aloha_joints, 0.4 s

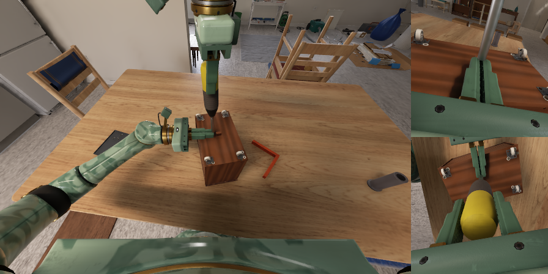R joints 127 13 -92 90 -101 115 -58, 438 -8 384, -1 1 -100, 99 13 -1, 37. L joints 38 34 -49 104 -70 45 -89, 438 -15 194, 5 -100 -3, -100 -5 0, 3. Torso joints 295. Base. Head 0 54. Camera 156 0 561, 59 0 -81, 0 -100 0
[0.657, 0.591, -0.862, 1.822, -1.214, 0.788, -1.545, 0.02, 2.214, 0.230, -1.609, 1.573, -1.758, 2.011, -1.020, 0.34, 0.295, 0.000, 0.000, 0.000, 0.000, 0.941]

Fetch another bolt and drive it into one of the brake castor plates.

[0.655, 0.589, -0.858, 1.821, -1.208, 0.792, -1.550, 0.03, 2.223, 0.225, -1.611, 1.566, -1.756, 2.020, -1.027, 0.00, 0.295, 0.000, 0.000, 0.000, 0.000, 0.939]
